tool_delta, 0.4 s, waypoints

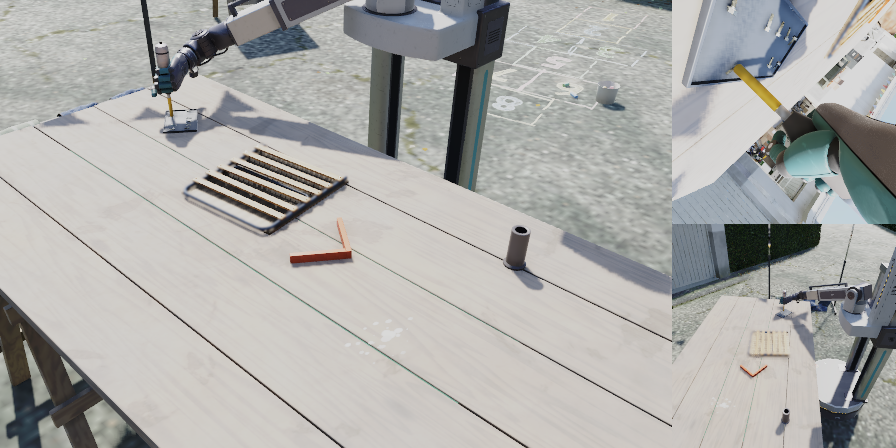R -538 744 1796, -93 13 -33, 36 26 -90, 0, tips 36 65 102, 19 31 73, 6 29 74, -9 26 69, -21 27 70. Base. Camera 853, 1 56 83, 100 -1 0

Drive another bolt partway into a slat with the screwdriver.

R509467498528508504500t498504498i502501490m500500499r500503482l503502477
